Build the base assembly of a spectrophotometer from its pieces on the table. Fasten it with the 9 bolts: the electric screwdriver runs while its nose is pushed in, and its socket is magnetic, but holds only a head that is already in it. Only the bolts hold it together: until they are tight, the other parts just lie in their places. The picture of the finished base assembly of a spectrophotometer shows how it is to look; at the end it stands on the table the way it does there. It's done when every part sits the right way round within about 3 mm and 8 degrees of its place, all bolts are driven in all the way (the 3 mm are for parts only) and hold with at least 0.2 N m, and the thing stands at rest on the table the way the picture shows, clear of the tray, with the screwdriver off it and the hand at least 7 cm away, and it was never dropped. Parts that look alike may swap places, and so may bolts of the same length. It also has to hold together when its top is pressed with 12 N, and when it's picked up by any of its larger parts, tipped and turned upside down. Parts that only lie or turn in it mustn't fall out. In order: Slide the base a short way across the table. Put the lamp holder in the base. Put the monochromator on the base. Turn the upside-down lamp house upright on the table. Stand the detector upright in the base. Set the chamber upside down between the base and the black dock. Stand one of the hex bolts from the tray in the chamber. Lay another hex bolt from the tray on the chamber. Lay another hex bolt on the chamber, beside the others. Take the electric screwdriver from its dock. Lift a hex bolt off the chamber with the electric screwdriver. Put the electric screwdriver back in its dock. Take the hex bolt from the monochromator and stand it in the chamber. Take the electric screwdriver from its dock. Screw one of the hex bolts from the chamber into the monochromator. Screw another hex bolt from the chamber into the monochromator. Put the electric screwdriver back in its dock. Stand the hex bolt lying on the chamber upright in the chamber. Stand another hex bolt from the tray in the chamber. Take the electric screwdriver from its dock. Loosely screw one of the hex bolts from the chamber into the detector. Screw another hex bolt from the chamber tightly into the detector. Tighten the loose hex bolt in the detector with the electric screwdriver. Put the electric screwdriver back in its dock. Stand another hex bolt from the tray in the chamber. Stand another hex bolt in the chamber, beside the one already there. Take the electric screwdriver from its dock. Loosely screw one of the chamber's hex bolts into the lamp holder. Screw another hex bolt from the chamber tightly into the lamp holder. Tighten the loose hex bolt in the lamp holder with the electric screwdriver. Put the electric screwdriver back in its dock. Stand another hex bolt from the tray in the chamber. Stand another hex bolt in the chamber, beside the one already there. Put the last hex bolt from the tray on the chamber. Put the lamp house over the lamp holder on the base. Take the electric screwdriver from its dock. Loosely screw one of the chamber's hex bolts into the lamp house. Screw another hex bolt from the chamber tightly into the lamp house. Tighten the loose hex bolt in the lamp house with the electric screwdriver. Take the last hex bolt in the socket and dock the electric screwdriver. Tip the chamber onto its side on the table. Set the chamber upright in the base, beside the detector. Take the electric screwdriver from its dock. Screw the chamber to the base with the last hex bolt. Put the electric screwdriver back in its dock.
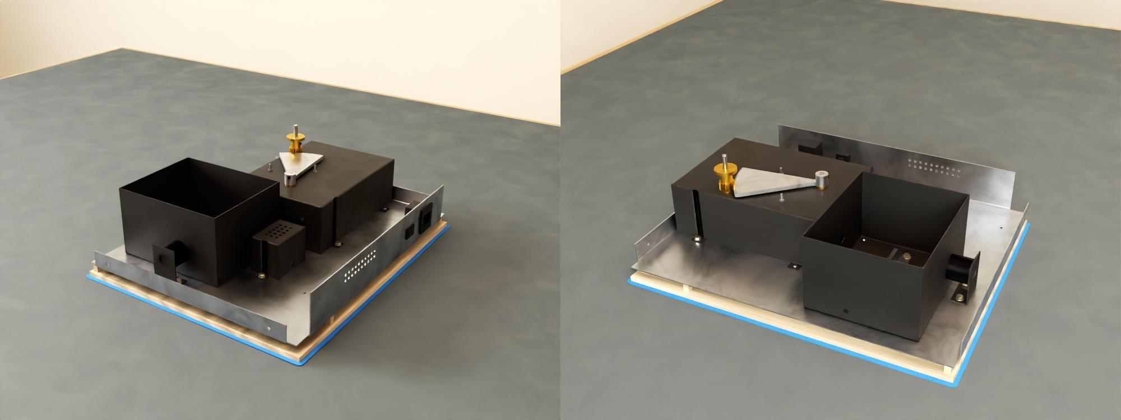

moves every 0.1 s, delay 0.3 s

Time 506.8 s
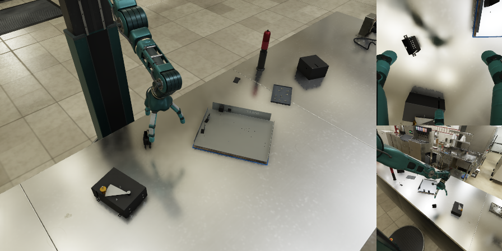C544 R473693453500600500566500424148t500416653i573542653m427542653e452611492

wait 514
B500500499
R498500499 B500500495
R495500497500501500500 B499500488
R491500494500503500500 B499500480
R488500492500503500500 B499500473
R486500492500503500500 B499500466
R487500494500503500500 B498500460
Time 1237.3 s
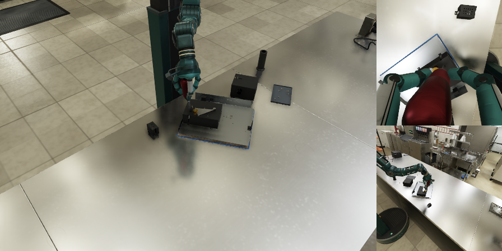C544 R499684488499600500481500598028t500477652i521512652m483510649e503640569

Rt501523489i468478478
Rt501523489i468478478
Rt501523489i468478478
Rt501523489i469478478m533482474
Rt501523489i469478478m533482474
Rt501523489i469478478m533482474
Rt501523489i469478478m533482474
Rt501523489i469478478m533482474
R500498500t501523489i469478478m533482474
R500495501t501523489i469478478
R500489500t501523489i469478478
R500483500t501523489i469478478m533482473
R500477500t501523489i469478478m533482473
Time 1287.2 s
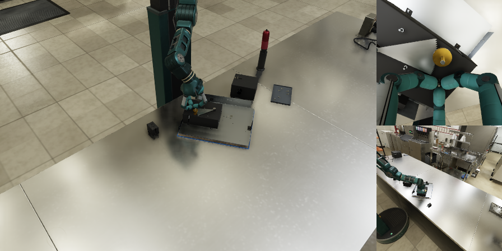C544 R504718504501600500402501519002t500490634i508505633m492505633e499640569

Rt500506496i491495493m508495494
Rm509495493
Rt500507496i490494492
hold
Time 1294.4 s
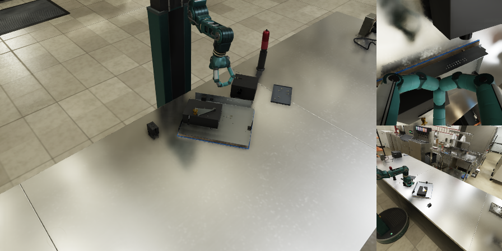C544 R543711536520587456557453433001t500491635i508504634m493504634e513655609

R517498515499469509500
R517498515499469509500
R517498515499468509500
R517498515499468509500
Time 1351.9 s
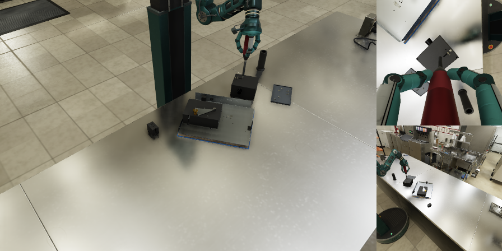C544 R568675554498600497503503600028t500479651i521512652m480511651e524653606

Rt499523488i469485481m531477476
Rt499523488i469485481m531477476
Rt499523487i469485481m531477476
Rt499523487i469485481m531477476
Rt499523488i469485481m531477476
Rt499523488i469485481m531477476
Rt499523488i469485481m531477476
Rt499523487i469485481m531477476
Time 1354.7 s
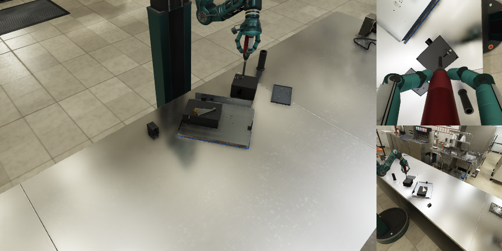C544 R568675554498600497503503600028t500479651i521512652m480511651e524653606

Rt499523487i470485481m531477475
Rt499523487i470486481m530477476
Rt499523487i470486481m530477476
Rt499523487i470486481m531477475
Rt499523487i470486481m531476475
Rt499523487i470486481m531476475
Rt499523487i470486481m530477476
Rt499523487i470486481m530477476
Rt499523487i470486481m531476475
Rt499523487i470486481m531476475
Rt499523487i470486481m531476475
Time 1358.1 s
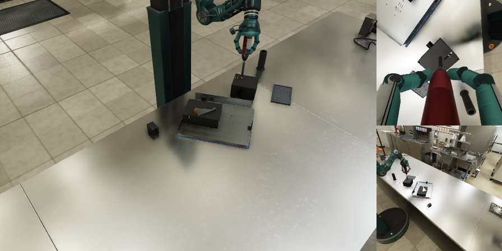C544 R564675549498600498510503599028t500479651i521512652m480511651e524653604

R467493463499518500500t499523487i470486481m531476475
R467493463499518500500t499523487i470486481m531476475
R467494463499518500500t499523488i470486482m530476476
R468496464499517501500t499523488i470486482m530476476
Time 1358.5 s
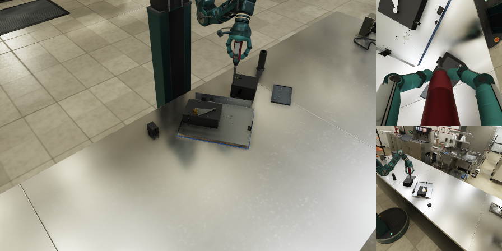C544 R550672534498600497535503594028t500479651i521512652m480511651e524651596

R477510472499512501500t499523487i470486481m530476475
R488525482499507500500t499523487i470486481m531476475
R495528491t499523487i470486481m531476475
R499522497t499523488i470486482m530476476
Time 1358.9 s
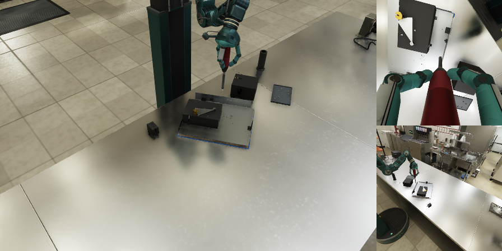C544 R536671519497600497557504582028t500479651i521512652m480511651e523648586

R501517499t499523488i470486482m530476476
R500514499t499523488i470486482m530476476
R500512498t499523487i470486481m531476475
R500511498t499523487i470486481m531476475
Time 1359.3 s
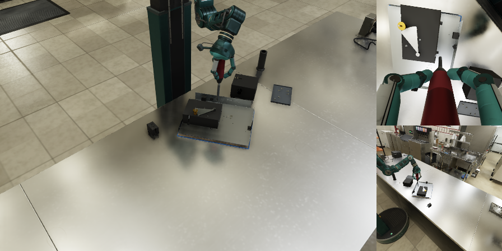C544 R534683515497600498561504580028t500479651i521512652m480511651e521649588

R500507499t499523488i470486482m530476476
Rt499523488i470486482m530476476
Rt499523488i470486482m530476476
Rt499523487i470486481m531476475
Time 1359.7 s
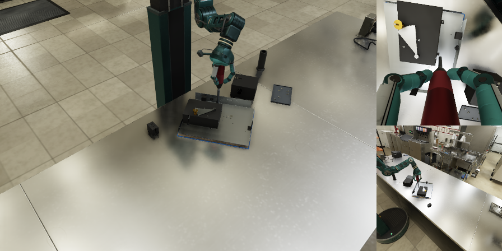C544 R533688514497600497560504580028t500479651i521512652m480511651e521649588

Rt498523487i470486481m531476475
Rt498523488i470486482m530476476
Rt498523488i470486482m530476476
Rt498523488i470486482m530476476
Rt498523487i470486481m531476475
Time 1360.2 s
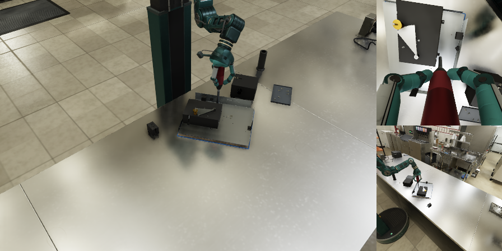C544 R533688514497600497560504580028t500479651i521512652m480511651e521649589

Rt498523487i470486481m531476475
Rt498523488i470486482m530476476
Rt498523488i470486482m530476476
Rt498523488i470486482m530476476
Rt498523487i470486481m531476475
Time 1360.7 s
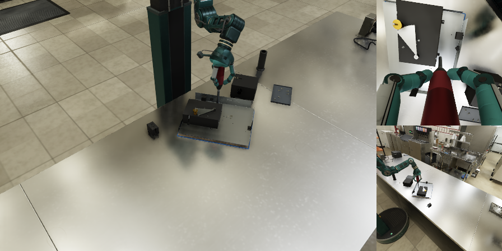C544 R533688514497600497560504580028t500479651i521512652m480511651e521649589

Rt498523487i470486481m531476475
Rt498523488i470486482m530476476
Rt498523488i470486482m530476476
Rt498523488i470486482m530476476
Rt498523487i470486482m531476475
Rt498523487i470486482m531476475
Rt498523488i470486482m530476476
Rt498523488i470486482m530476476
Rt498523488i470486482m530476476
Rt498523487i470486482m530476475
Rt498523487i470486482m530476475
Rt498523488i470486482m530476476
Rt498523488i470486482m530476476
Rt498523488i470486482m530476476
Rt498523487i470486482m530476475
Rt498523487i470486482m530476475
Rt498523488i470487482m530476476
Rt498523488i470487482m530476476
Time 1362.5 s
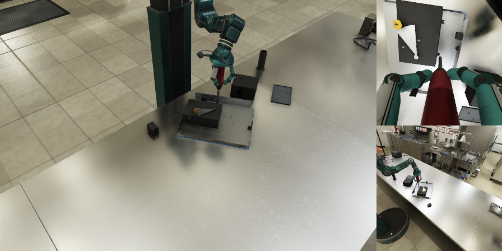C544 R533688514497600497560504580028t500479651i521512652m480511651e521649589

Rt498523488i470487482m530476476
Rt498523487i470487482m530476475
Rt498523487i470487482m530476475
Rt498523487i470487482m530476475
Rt498523488i470487482m530476476
Rt498523488i470487482m530476476
Rt498523488i470487482m530476476
Rt498523487i470487482m530476475
Rt498523487i470487482m530476475
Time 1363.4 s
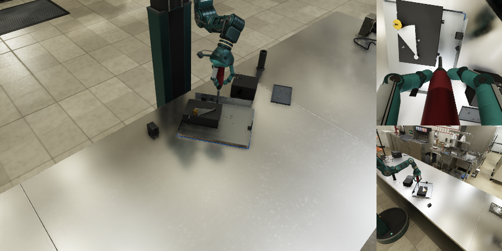C544 R533688514497600497560504580028t500479651i521512652m480511651e521649589

Rt498523487i470487482m530476475
Rt498523488i470487482m530476476
Rt498523488i470487482m530476476
Rt498523488i470487482m530476476
Rt498523487i470487482m530476475
Rt498523487i470487482m530476475
Rt498523487i470487482m530476475
Rt498523488i470487482m530476476
Rt498523488i470487482m530476476
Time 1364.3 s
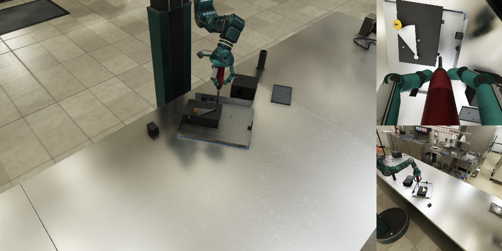C544 R533688514497600497560504580028t500479651i521512652m480511651e521649589

Rt498523487i470487482m530476475
Rt498523487i470487482m530476475
Rt498523487i470487482m530476475
Rt498523488i470487482m530476476
Rt498523488i470487482m530476476
Rt498523487i471487482m530476475
Rt498523487i471487482m530476475
Rt498523487i471487482m530476475
Rt498523487i470487482m530476475
Rt498523488i470487482m530476476
Rt498523488i471487482m530476476
Rt498523488i471487482m530476476
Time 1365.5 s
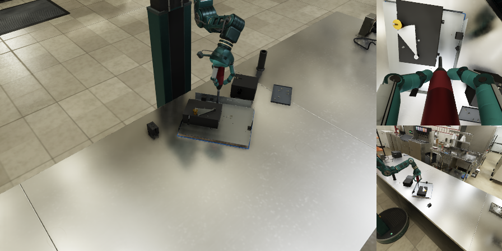C544 R533688514497600497560504580028t500479651i521512652m480511651e521649589

Rt498523487i471487482m530476475
Rt498523487i471487482m530475475
Rt498523487i471487482m530476475
Rt498523488i471487482m530476476
Rt498523488i471487482m530476476
Rt498523487i471487482m530475475
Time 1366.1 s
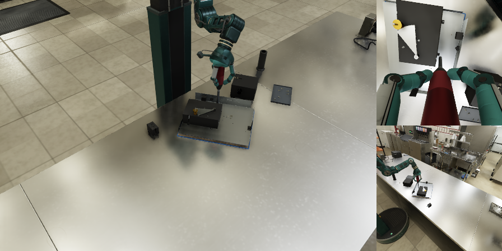C544 R533688514497600497560504580028t500479651i521512652m480511651e521649589

Rt498523487i471487482m530475475
Rt498523487i471487482m530476475
Rt498523488i471487482m530476476
Rt498523488i471487482m530476476
Rt498523487i471487482m530475475
Rt498523487i471487482m530475475
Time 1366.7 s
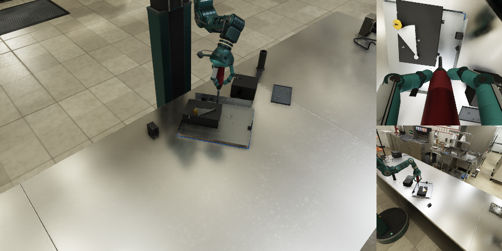C544 R533688514497600497560504580028t500479651i521512652m480511651e521649589

Rt498523488i471487483m530475476
Rt498523488i471487482m530476476
Rt498523488i471487483m530475476
Rt498523487i471487482m530475475
Rt498523487i471487482m530475475
Rt498523488i471487483m530475476
Rt498523488i471487482m530476476
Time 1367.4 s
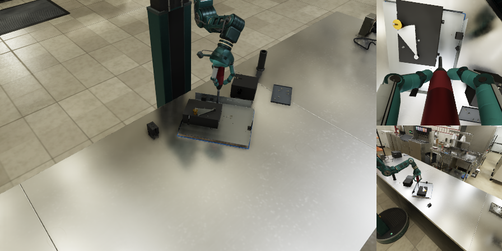C544 R533688514497600497560504580028t500479651i521512652m480511651e521649589

Rt498523488i471487483m530475476
Rt498523487i471487482m530475475
Rt498523487i471487482m530475475
Rt498523488i471487483m530475476
Rt498523488i471487482m530475476
Rt498523488i471487483m530475476
Rt498523488i471487483m530475476
R499502500499500500500t498523488i471487483m530475476
R497506500t498523487i471487482m530475475
R497507500499500500500t498523488i471487483m530475476
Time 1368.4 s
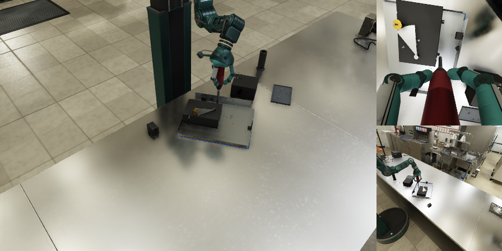C544 R533688514497600497560504580028t500479651i521512652m480511651e521649589

R498505499t498523488i471487483m530475476
R498504499t498523488i471487483m530475476
R499503499t498523488i471487483m530475476
Rt498523488i471487483m530475476
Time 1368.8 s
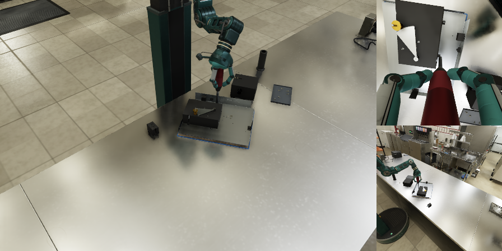C544 R533691514497600496560505580028t500479651i521512652m480511651e520650590

Rt498523488i471487483m530475476
Rt498523487i471487482m530475475
Rt498523487i471487482m530475475
Rt498523488i471487483m530475476
Rt498523488i471487483m530475476
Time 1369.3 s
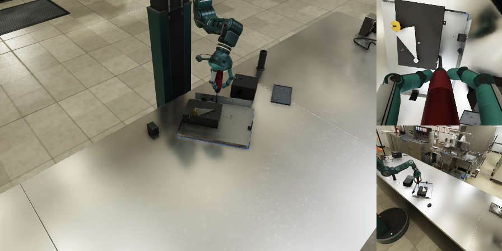C544 R532692514497600496560505580028t500479651i521512652m480511651e520650590

Rt498523488i471487483m530475476
Rt498523488i471487483m530475476
Rt498523488i471487483m530475476
R500500500t498523488i471487483m530475476
R500502500t498523488i471487483m530475476
R500502500t498523488i471487483m530475476
R500502501t498523488i471487483m530475476
R500501501t498523488i471487483m530475476
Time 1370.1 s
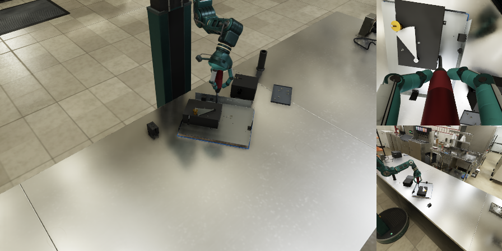C544 R532693514497600496560505580028t500479651i521512652m480511651e520650590

Rt498523488i471487483m530475476
Rt498523488i471487483m530475476
Rt498523488i471487483m530475476
Rt498523488i471487483m530475476
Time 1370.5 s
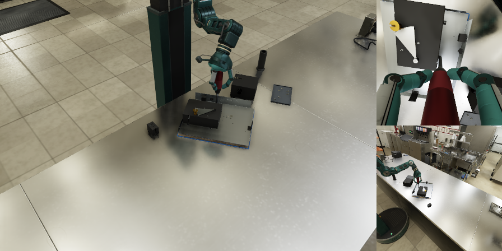C544 R532694514497600496560505580028t500479651i521512652m480511651e520650590

Rt498523488i471487483m530475476
Rt498523488i471487483m530475476
Rt498523488i471487483m530475476
Rt498523488i471487483m530475476
Rt498523488i471487483m530475476
Rt498523488i471487483m530475476
Rt498523488i471488483m530475476
Rt498523488i471488483m530475476
Rt498523488i471488483m530475476
Rt498523488i471488483m530475476
Rt498523488i471488483m530475476
Rt498523488i471488483m530475476
Rt498523488i471488483m529475476
Rt498523488i471488483m529475476
Rt498523488i471488483m530475476
Rt498523488i471488483m530475476
Rt498523488i471488483m530475476
Rt498523488i471488483m529475476
R500499500t498523488i471488483m529475476
R500497500t498523488i471488483m530475476
R501497499t498523488i471488483m530475476
R501498497t498523488i471488483m530475476
Rt498523488i471488483m530475476
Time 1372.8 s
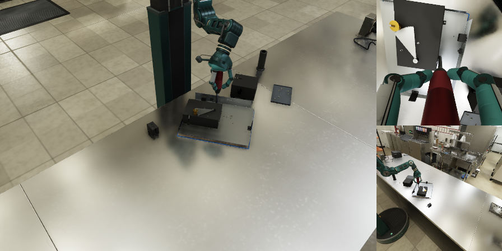C544 R532694514497600496560505580028t500479651i521512652m480511651e520650590

Rt498523488i471488483m530475476
Rt498523488i471488483m530475476
Rt498523488i471488483m530475476
Rt498523488i471488483m530475476
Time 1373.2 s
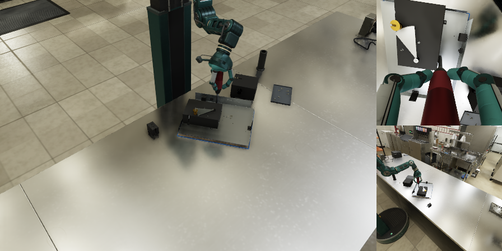C544 R532693513497600496560505580028t500479651i521512652m480511651e520650590

Rt498523488i471488483m530475476
Rt498523488i471488483m530475476
R500499500t498523488i471488483m530475476
R501500499t498523488i471488483m530475476
R502502499t498523488i471488483m530475476
R501501500t498523488i471488483m530475476
R500501501t498523488i471488483m530475476
Rt498523488i471488483m530475476
Rt498523488i471488483m529475476
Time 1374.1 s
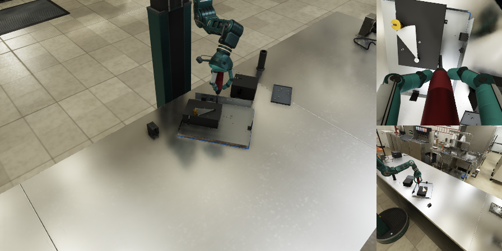C544 R533694513497600496560505580028t500479651i521512652m480511651e520649589

Rt498523488i471488483m529475476
Rt498523488i471488483m530475476
Rt498523488i471488483m530475476
Rt498523488i471488483m529475476
Rt498523487i471488482m529475476
Rt498523488i471488483m529475476
Rt498523488i471488483m529475476
Rt498523488i471488483m529475476
Rt498523488i471488483m529475476
Rt498523488i471488483m529475476
Rt498523488i471488483m529475476
R500499500t498523488i471488483m529475476
R500497500t498523488i471488483m529475476
Rt498523488i471488483m530475476
Rt498523488i471488483m530475476
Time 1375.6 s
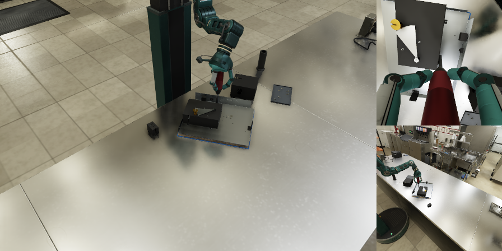C544 R533694513497600496560505580028t500479651i521512652m480511651e520649589

R500498500t498523488i471488483m529475476
Rt498523488i471488483m529475476
Rt498523488i471488483m529475476
Rt498523488i471488483m530475476
Rt498523488i471488483m530475476
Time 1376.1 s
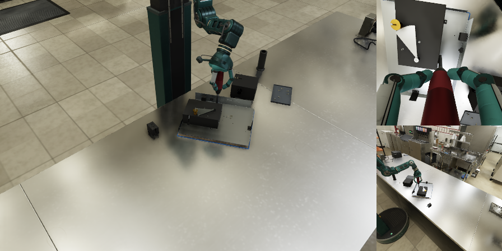C544 R533693513497600496560505580028t500479651i521512652m480511651e520649589

Rt498523488i471488483m529475476
Rt498523488i471488483m529475476
R500499501t498523488i471488483m529475476
R499501501t498523488i471488483m530475476
R498502501t498523488i471488483m530475476
R499501501t498523488i471488483m529475476
Rt498523488i471488483m529475477
R501499500t498523487i471488482m529475476
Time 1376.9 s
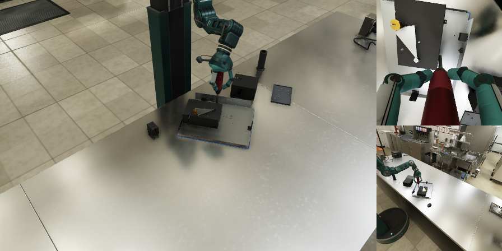C544 R532694513497600496560505580028t500479651i521512652m480511651e520650590

Rt498523488i471488483m529475476
Rt498523488i471488483m530475476
Rt498523488i471488483m530475476
Rt498523488i471488483m529475476
Rt498523488i471488483m529475476
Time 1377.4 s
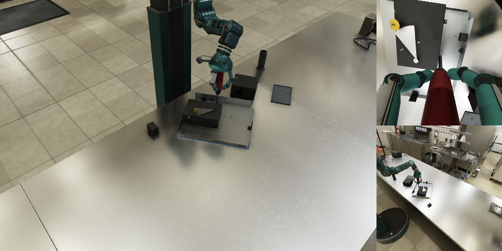C544 R533694513497600496560505580028t500479651i521512652m480511651e520650590

Rt498523488i471488483m529475476
Rt498523488i470488483m530475476
Rt498523488i470488483m530475476
R500500500t498523488i470488483m529475476
Rt498523488i470488482m529475476
Rt498523488i470488483m529475476
R500498501t498523488i470488483m530475476
Rt498523488i470488483m530475476
Rt498523488i470488483m529475476
Rt498523488i470488482m529475476
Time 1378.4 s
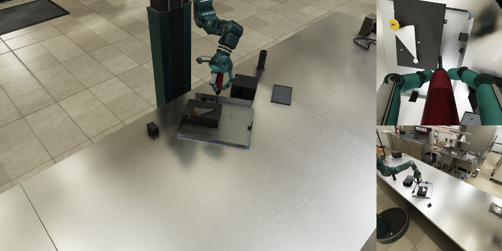C544 R533694513497600496560505580028t500479651i521512652m480511651e520650590

Rt498523488i470488482m529475476
Rt498523488i470488483m529475476
R500499500t498523488i470488483m529475476
Rt498523488i470488483m529475476
R500500500500501500500t498523488i470488483m529475476
R500501500t498523488i470488483m529475476
R500501500t498523488i470488482m529475476
Rt498523488i470488482m529475476
Rt498523488i470488482m529475476
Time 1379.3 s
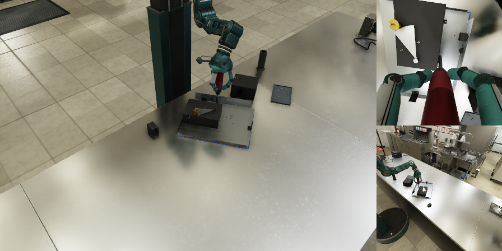C544 R533695513497600496561505579028t500479651i521512652m480511651e520650590

Rt498523488i470488482m529475476
Rt498523487i470488482m529475476
Rt498523488i470488482m529475476
Rt498523488i470488482m529475476
Rt498523488i470488482m529475476
Rt498523487i470488482m529475476
Rt498523487i470488482m529475476
R500501500t498523487i470488482m529475476
R500502500t498523488i470488482m529475476
R500503500t498523488i470488482m529475476
R500504500t498523488i470488483m529475477
R500505500t498523488i470488483m529475477
Rt498523488i470488483m529475477
Rt498523488i470488482m529475476
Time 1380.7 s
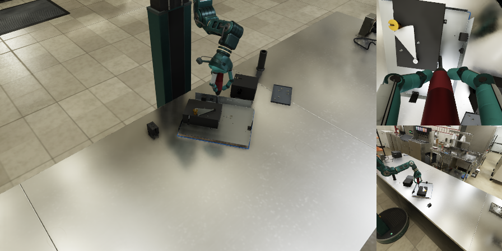C544 R533695513497600496561505579028t500479651i521512652m480511651e520649589

Rt498523488i470488482m529475476
Rt498523488i470488482m529475476
Rt498523488i470488483m529475477
Rt498523488i470488483m529475477
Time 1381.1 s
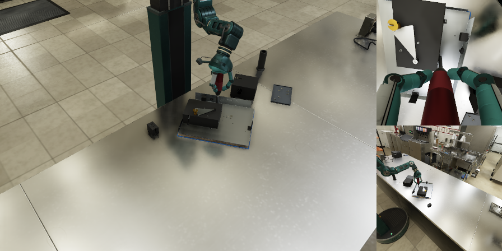C544 R533696513497600495561506579028t500480651i521512652m480511651e520649589

Rt498523488i470488483m529475477
Rt498523488i470488483m529475477
Rt498523488i470488483m529475477
R500501500t498523488i470488483m529475477
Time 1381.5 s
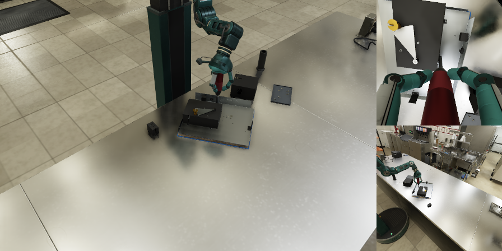C544 R533696513497600496561506579028t500480651i521512652m480511651e520650589

R500499500t498523488i470489482m529475476
Rt498523488i470489483m529475477
R500500500t498523488i470489482m529475476
Rt498523488i470489483m529475477
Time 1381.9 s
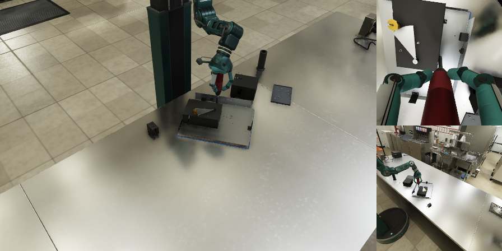C544 R533695513497600496561505579028t500479651i521512652m480511651e520650589

Rt498523488i470489483m529475477
Rt498523488i470489483m529475477
Rt498523488i470489482m529475476
Rt498523488i470489482m529475476
Rt498523488i470489483m529475477
Rt498523488i470489482m529475477
Rt498523488i470489483m529475477
R500501500t498523488i470489483m529475477
R500504500t498523488i470489483m529475477
R500505500t498523488i470489483m529475477
Rt498523488i470489482m529475477
Rt498523488i470489482m529475477
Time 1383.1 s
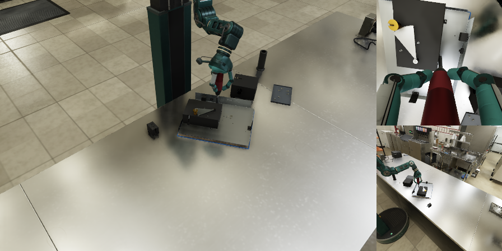C544 R533696513497600496561505579028t500479651i521512652m480511651e520649590

R500504500t498523488i470489482m529475477
Rt498522488i470489483m529475477
Rt498522488i470489483m529475477
Rt498522488i470489483m529475477
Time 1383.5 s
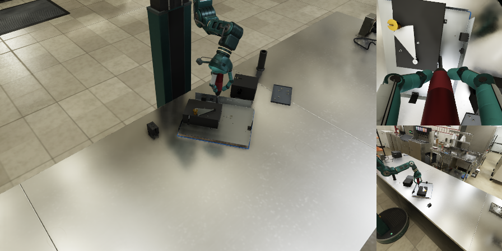C544 R533696513497600495561505579028t500480651i521512652m480511651e520650590

Rt498523488i470489483m529475477
R500504500t498523488i470489483m529475477
Rt498523488i470489483m529475477
Rt498522488i470489483m529475477
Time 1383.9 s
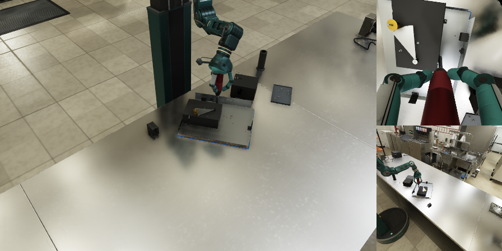C544 R533696513497600495561505579028t500479651i521512652m480511651e520650590

Rt498522488i470489483m529475477
Rt498522488i470489483m529475477
Rt498523488i470489483m529475477
Rt498523488i470489483m529475477
